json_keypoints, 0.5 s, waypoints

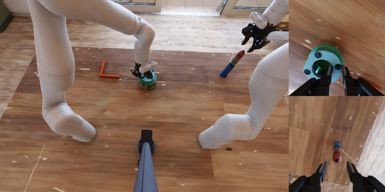R 501 -502 267, 0 0 -100, 97 26 0, 50. L 386 41 123, 4 1 -100, -50 86 -1, 23. Camera -97 3 806, 45 2 -89, 5 -100 0
{"right": {"points": [501.2, -501.9, 386.8, 467.3, -511.0, 266.8, 534.9, -492.8, 266.8]}, "left": {"points": [381.4, 39.6, 242.8, 375.7, 59.2, 122.6, 397.2, 22.3, 123.2]}}

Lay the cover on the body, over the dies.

{"right": {"points": [501.2, -502.0, 386.8, 467.4, -511.0, 266.8, 535.0, -492.8, 266.8]}, "left": {"points": [386.4, 40.0, 240.5, 380.5, 53.5, 120.5, 395.5, 28.1, 120.5]}}
